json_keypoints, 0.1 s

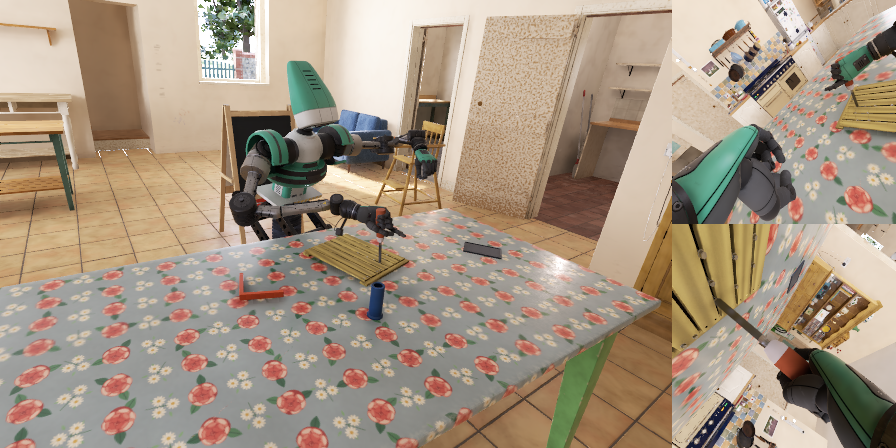R 677 -156 922, 94 -32 -13, 32 95 -8, 0, tips 33 78 95, 29 110 121, 5 34 71, -9 30 66, -21 28 65. L 551 240 1008, 22 -14 -97, -79 55 -26, 3, tips 18 -34 107, 18 -60 108, 6 -43 74, -10 -40 66, -21 -39 59. Base. Camera 1310 -1151 1424, -61 69 -38, 73 68 6
{"right": {"points": [564.2, -116.7, 937.7, 673.5, -165.2, 923.1, 679.8, -146.3, 921.4], "thumb": [33.2, 78.0, 94.8], "index": [29.1, 110.1, 121.4], "middle": [5.4, 34.2, 71.2], "ring": [-8.9, 29.7, 66.1], "little": [-21.2, 28.2, 65.4]}, "left": {"points": [525.2, 257.7, 1123.8, 542.2, 246.7, 1005.0, 560.5, 234.0, 1011.0], "thumb": [17.7, -33.6, 106.7], "index": [18.4, -60.3, 107.6], "middle": [6.2, -43.2, 74.0], "ring": [-10.0, -40.1, 66.2], "little": [-21.2, -39.1, 59.3]}, "base": [0.0, 0.0, 0.000]}

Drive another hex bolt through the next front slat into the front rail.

{"right": {"points": [564.3, -116.9, 931.9, 673.5, -165.3, 916.5, 679.8, -146.4, 914.9], "thumb": [32.9, 79.7, 93.6], "index": [28.4, 109.9, 121.9], "middle": [5.5, 44.2, 54.2], "ring": [-10.4, 43.6, 54.3], "little": [-21.2, 41.2, 46.5]}, "left": {"points": [525.2, 257.8, 1124.1, 542.4, 246.7, 1005.3, 560.4, 234.2, 1011.2], "thumb": [17.8, -33.6, 106.7], "index": [18.3, -59.6, 107.5], "middle": [6.2, -43.6, 73.8], "ring": [-10.0, -40.1, 66.3], "little": [-21.2, -39.1, 59.4]}, "base": [0.0, -0.1, 0.000]}
